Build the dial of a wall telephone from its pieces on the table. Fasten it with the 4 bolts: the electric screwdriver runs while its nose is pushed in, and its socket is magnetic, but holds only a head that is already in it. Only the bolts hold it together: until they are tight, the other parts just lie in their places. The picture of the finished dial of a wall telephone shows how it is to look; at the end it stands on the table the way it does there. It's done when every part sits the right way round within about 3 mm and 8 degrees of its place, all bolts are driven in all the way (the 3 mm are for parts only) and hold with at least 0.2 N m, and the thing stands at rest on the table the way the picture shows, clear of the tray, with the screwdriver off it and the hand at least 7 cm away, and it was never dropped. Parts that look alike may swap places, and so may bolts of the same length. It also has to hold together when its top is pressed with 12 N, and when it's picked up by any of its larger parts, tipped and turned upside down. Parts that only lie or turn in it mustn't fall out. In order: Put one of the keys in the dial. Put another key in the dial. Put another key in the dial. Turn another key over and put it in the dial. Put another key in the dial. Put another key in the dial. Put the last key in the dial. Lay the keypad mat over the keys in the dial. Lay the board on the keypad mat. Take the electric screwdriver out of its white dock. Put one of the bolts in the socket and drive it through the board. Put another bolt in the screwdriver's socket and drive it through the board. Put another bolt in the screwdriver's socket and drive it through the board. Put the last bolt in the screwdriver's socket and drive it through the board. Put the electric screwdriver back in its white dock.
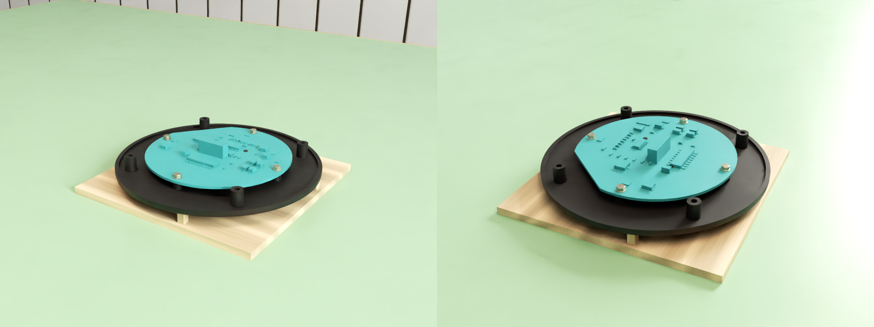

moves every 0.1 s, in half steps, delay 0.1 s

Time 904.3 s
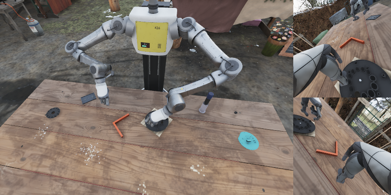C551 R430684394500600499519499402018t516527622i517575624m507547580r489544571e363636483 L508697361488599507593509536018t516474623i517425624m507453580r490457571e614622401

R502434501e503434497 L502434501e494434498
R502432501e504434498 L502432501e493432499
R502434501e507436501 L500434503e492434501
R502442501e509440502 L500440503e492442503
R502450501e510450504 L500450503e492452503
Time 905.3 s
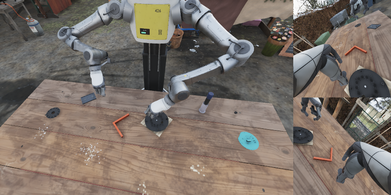C551 R430659394500600500519500402018t516527622i517575624m507547580r489544571e362611483 L508673361488599507593509536018t516474623i517425624m507453580r490457571e614597401

hold
L500496503500500500500
hold
hold
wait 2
Le497508500
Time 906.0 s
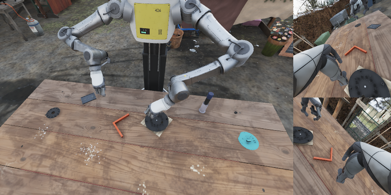C551 R430659394500600499519500402018t516527622i517575624m507547580r489544571e363611483 L508673361488599507593509536018t516474623i517425624m507453580r490457571e614597401

Le502534510
Le503562521
Le500576527
Le495580530
L502498501500500500500e488582532
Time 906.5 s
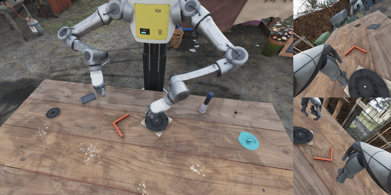C551 R430659394500600500519500402018t516527622i517575624m507547580r489544571e362611483 L508673361488599507593509536018t516474623i517425624m507453580r490457571e615608405

Le481582534
Le474582536
Le467580535
Le473556524
hold
